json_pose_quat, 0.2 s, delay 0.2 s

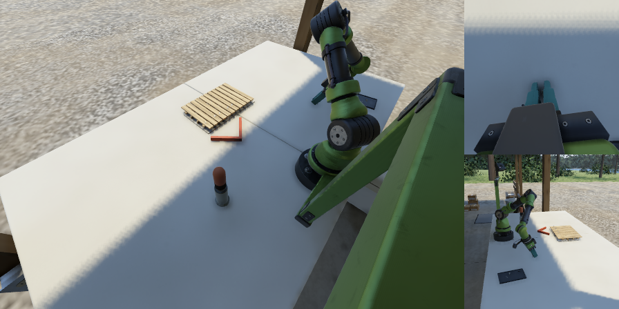R 198 -382 778, 41 9 -91, 20 -98 -1, 12. Camera 29 445 1297, 40 -44 -80, -74 -67 0
{"arm": {"position": [0.198, -0.382, 0.778], "rotation": [0.024, -0.972, -0.097, -0.211], "gripper": 0.012}}

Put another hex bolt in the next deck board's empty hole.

{"arm": {"position": [0.198, -0.381, 0.791], "rotation": [0.025, -0.978, -0.097, -0.184], "gripper": 0.017}}
